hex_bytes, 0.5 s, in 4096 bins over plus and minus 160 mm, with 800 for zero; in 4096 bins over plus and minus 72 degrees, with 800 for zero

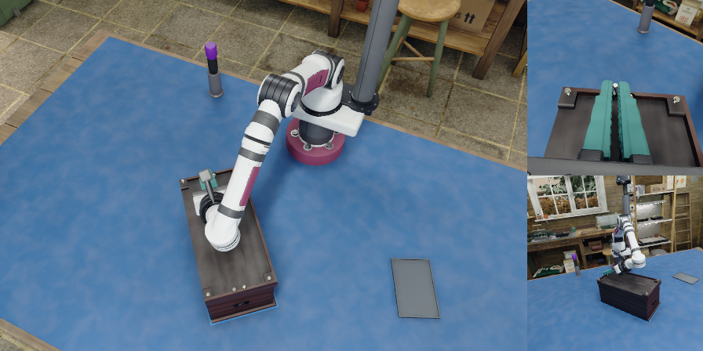R -139 894 616, -24 45 86, 96 1 27, 6. Camera 1068, 0 82 57, 100 0 0

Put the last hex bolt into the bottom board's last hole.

7CD7F9823800800800FFF
